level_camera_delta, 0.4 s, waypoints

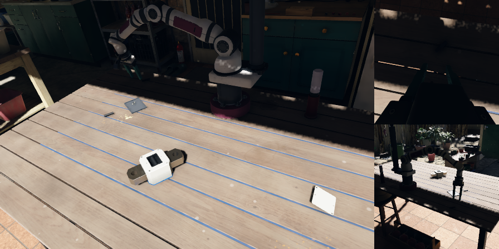R -360 589 1295, 9 94 34, 88 9 -47, 44. Camera 650, -8 59 80, 99 14 0

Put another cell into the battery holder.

R519501545501549502500
